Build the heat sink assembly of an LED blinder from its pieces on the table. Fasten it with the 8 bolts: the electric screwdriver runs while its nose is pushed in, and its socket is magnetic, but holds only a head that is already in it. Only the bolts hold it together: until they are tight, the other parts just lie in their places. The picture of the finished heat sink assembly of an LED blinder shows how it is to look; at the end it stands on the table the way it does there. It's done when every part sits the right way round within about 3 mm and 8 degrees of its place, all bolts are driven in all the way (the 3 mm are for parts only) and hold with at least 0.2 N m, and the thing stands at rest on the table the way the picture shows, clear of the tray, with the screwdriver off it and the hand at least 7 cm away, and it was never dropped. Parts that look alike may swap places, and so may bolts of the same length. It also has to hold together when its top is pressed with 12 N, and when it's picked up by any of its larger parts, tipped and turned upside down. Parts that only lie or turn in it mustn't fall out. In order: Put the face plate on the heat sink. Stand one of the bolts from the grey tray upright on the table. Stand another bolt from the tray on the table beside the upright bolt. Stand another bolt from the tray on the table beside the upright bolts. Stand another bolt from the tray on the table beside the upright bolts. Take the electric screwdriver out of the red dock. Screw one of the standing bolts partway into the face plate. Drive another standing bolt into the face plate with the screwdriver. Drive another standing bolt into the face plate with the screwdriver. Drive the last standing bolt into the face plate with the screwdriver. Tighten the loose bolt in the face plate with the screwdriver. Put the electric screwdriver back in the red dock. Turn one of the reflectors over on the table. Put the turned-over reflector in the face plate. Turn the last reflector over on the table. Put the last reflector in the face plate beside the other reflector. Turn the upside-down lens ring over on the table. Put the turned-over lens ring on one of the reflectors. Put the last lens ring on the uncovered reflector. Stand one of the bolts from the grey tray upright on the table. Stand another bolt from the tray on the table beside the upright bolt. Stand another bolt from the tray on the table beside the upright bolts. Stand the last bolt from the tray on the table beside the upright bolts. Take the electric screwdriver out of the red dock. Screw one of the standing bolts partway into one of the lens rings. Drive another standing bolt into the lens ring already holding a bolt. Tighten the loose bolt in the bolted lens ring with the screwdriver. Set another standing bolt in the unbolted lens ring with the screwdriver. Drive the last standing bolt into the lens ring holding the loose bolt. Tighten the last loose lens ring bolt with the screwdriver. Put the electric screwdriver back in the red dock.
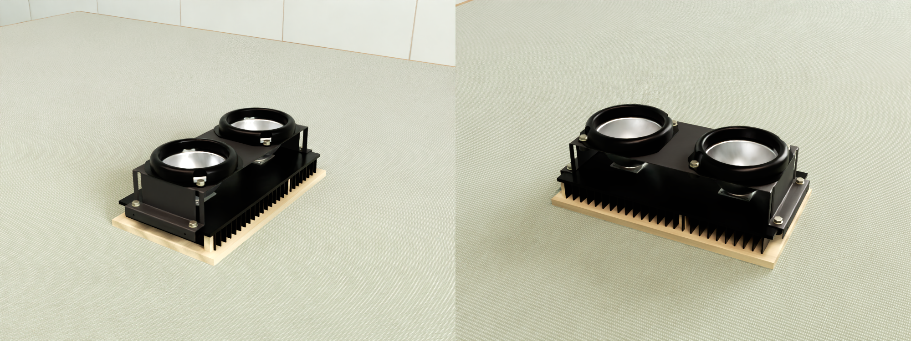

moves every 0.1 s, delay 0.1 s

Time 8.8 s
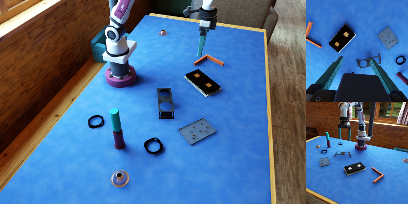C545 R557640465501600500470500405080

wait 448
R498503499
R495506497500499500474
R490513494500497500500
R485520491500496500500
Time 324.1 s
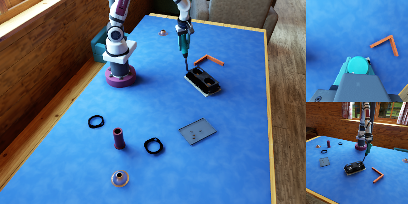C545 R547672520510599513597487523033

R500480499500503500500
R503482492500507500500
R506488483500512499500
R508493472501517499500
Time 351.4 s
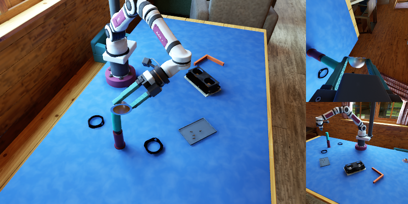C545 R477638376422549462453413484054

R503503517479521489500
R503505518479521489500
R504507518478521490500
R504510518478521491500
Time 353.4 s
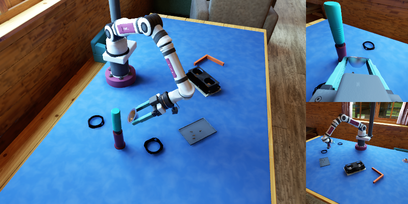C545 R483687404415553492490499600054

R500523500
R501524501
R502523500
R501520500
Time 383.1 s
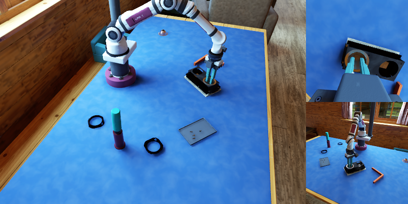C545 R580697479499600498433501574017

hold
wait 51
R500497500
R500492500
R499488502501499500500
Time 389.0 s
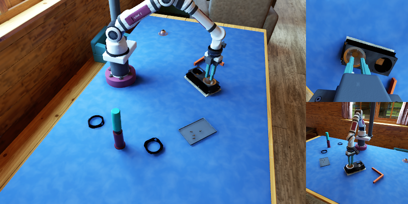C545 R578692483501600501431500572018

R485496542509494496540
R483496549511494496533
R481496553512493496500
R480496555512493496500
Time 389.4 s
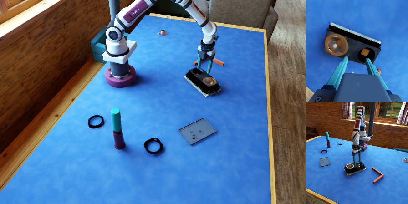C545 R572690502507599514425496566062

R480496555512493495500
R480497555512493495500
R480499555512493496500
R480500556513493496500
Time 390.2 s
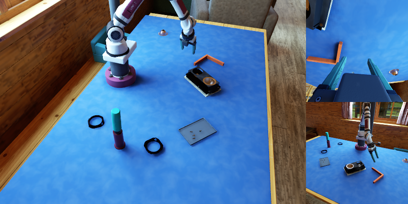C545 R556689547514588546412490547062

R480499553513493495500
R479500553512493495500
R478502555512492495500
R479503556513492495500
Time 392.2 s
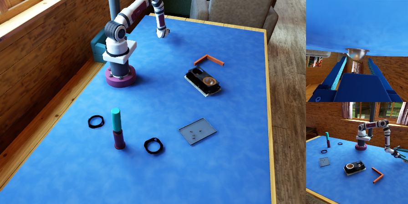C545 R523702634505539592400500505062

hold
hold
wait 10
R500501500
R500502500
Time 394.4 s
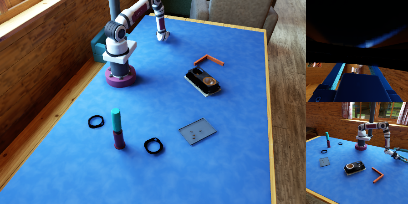C545 R523706634505538592400501505062

hold
R500500500
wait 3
R500500500500500500497
hold
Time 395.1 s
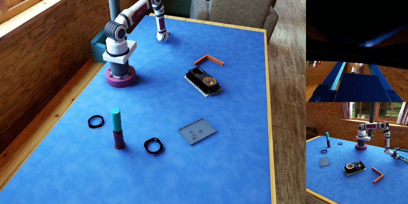C545 R523706634505539592400501505062

hold
R500500500500500500497
hold
R500500500500500500497
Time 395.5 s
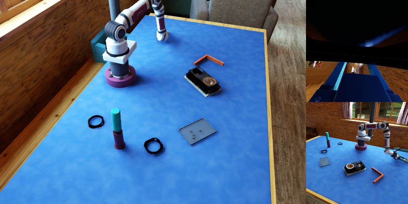C545 R523706634505539592400501505056

hold
R500500500500500500497
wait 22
R500497499
R500491499
R500485499500500501500
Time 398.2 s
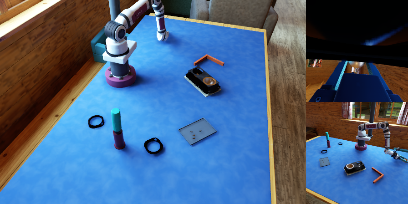C545 R523705634505539592400500505054

R500481498500501502500
R501483496500503506500
R501488493501505510500
R500492490501508515500
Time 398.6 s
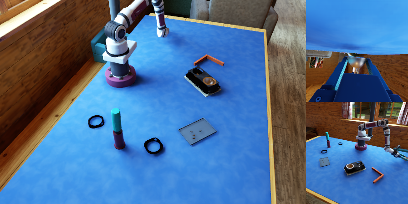C545 R523698632505539592400494508054

R500493486501510520500
R500493484501512523500
R501492482501513525500
R501492481501513526500
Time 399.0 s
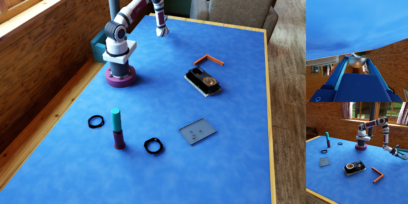C545 R523695626508539592409466523054

R501493480501513526500
R501495481501514526500
R501496481501514526500
R500496481501513526500
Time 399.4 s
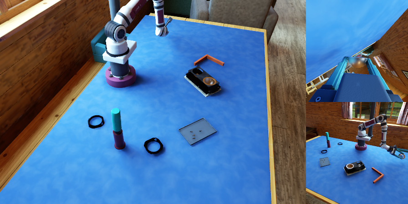C545 R524693618511542590434435538054

R500496480501513526500
R500498480501513526500
R500499481501513526500
R501500481501514526500
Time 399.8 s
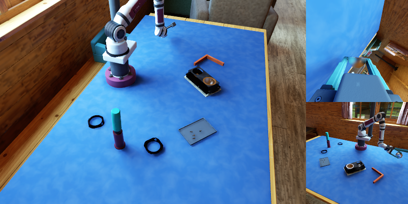C545 R523692609512545589471416546054

R500500481501514525500
R500500481501513525500
R500500481501513526500
R500501480501513526500
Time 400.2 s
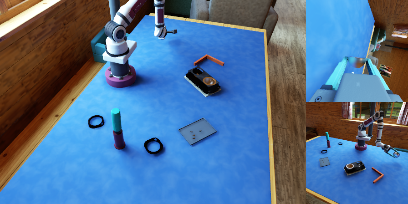C545 R523692601512548587513412546054

R500501481501513526500
R500502482501513526500
R499503482500513526500
R499503481500513526500
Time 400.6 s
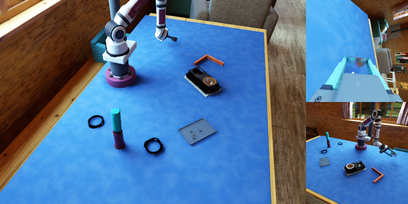C545 R523692593510550586553425538054

R499502481501514526500
R499503480501514526500
R500503480501513526500
R500504481501513526500
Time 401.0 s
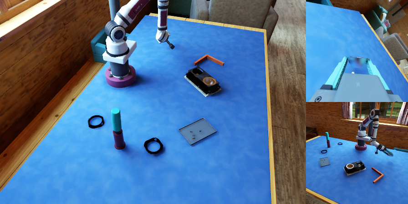C545 R522693584508553585584450523054

R500505481501513526500
R499506482500512524500
R500506484500511521500
R500508488500509517500
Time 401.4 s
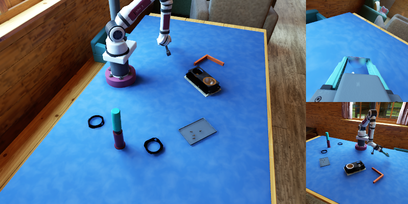C545 R522695577504554584598484506054

R500510492500507512500
R500513495500504507500
R500514497
R500513499500500501500
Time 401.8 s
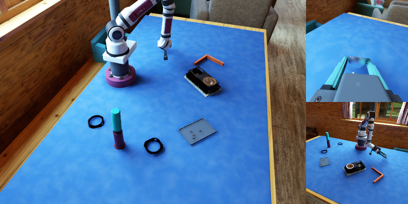C545 R522700573503554584600499497054

R500509500
R500505500
hold
hold
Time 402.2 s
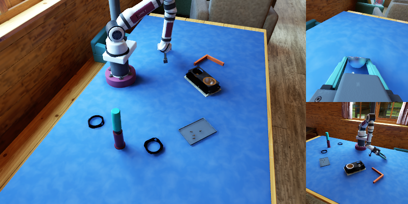C545 R522703573502554584600500497054

hold
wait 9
R500501501
R501503501
R501504500
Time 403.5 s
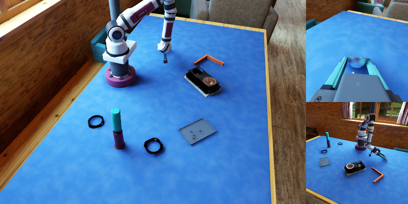C545 R522704574502554584600500497054

R500504500
R500503500
R500503499
R500500500
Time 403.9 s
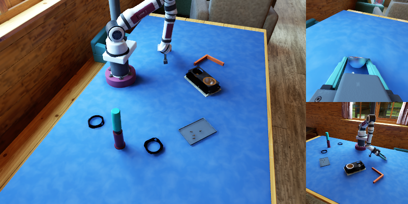C545 R522705573502554584600500497054

hold
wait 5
R500500500500500500526
hold
hold
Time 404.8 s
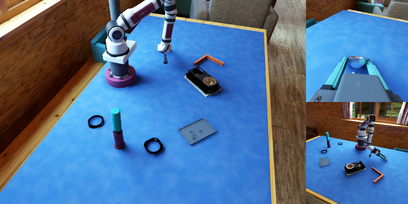C545 R522705574503554584600500497054

hold
hold
hold
hold
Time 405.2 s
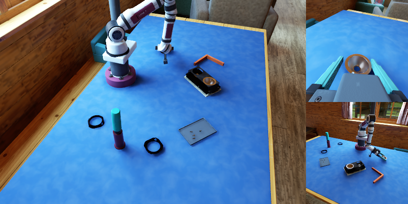C545 R522705574502554584600500497080

hold
hold
hold
hold
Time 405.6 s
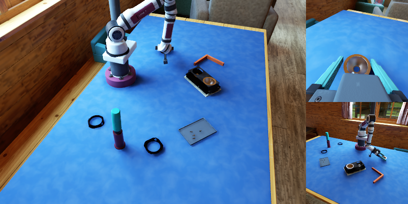C545 R522705574502554584600500497080

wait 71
R500499499
R500496498
R499492497
R499486494
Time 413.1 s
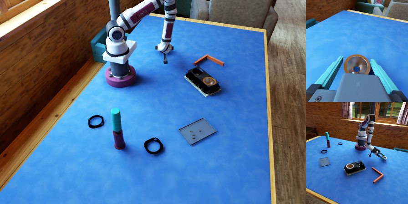C545 R522703573502554584600500497080

R500480491
R500479491
R499481494
R499485498500498499500
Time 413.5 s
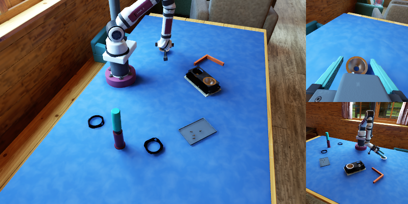C545 R521695569503554584600500497080

R500489500499496498500
R499494500499491495500
R499498500498486493460
R499500501497481490460
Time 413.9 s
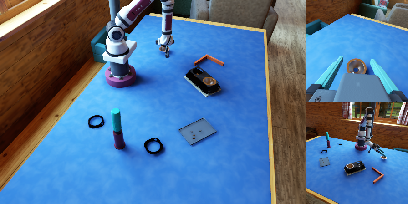C545 R521692569496556583599493509074

R498501501496478488460
R497502501496476487460
R497502500496474486472
R498501500496474486500
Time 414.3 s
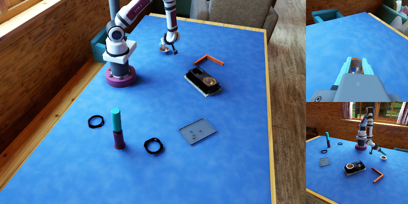C545 R520693569479563575587477543017

R498501499496474486500
R498502499495474486500
R498502499495474486500
R499502499496475486500
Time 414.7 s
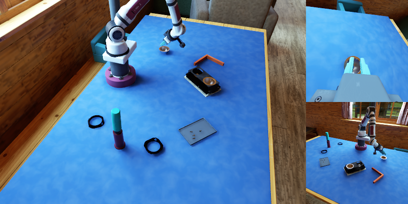C545 R520693569467573560558466573017

R500502499496475487500
R500502499496474487500
R500502499495474486500
R501501499495474486500
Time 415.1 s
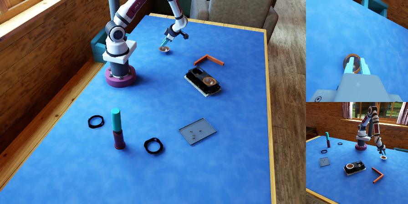C545 R520694568463583542520463591017

R501501499496474486500
R501501499496474486500
R502502498496475486500
R502501498496475486500
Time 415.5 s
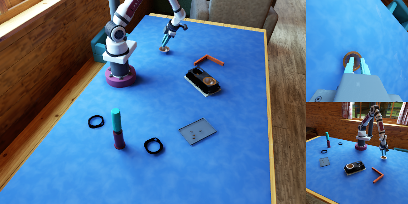C545 R521695568469592523477469592017

R502501499496474486500
R502501500495474486500
R503501500495474486500
R504500499496476486500
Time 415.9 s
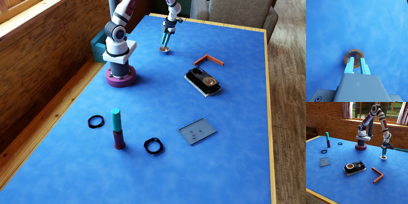C545 R522695568482598507439483578017

R504500500497477487500
R502501500497481490500
R502502500497485492500
R501506500498491495500
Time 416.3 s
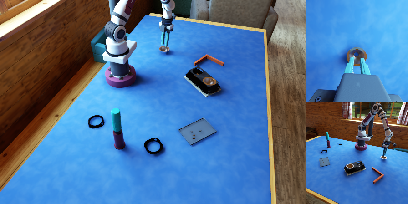C545 R523695568497600500418497558017

R500510500499495497500
R500511500
R500508500
R500504500
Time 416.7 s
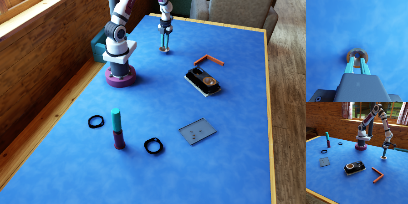C545 R523699568499600499416500554017

hold
hold
R500500500
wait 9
R500502500
R500506500
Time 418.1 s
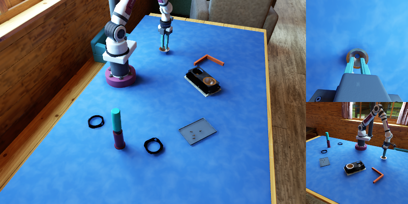C545 R523700568500600499416500554017

R500509501
R500510501
R500508501500500500512
hold
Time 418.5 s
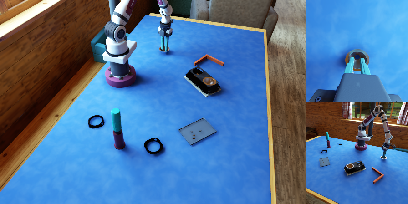C545 R523704568499600499416500554017

hold
hold
hold
hold
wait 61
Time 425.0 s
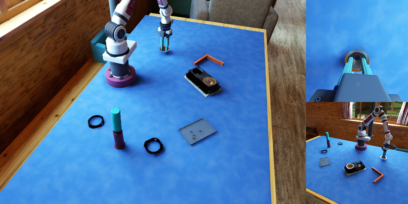C545 R523704568499600499416500554024

hold
R499498500
R499493501
R500486500
R502478498
R505476495500502500500
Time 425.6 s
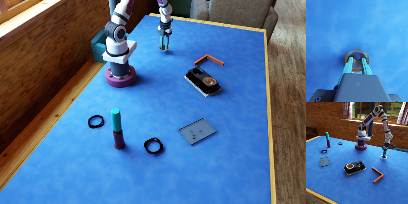C545 R523700568500600499416500554024

R511478492500504500500
R518482487499506500500
R526485481499509500500
R531486475499511500500
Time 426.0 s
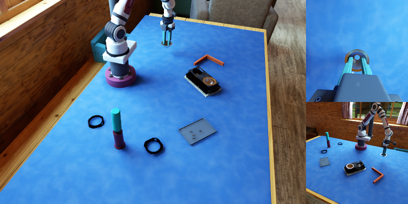C545 R529691564499600499420500560024

R534486469499513500500
R534488464499514499500
R534489462499514499500
R533491460499514499500
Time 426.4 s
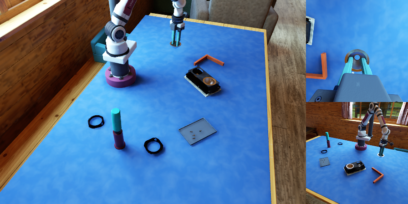C545 R543685550499600499432500574024

R530492458499514499500
R528493456499514499500
R526494455498514499500
R525496453498515500500
